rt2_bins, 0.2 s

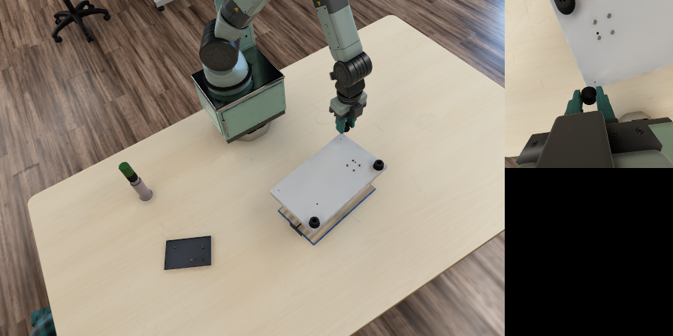R 348 183 190, 1 -1 -100, 1 -100 1, 28. Camera 894 -322 1084, -53 18 -83, 49 86 -13

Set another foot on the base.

0 130 120 114 128 128 126 254
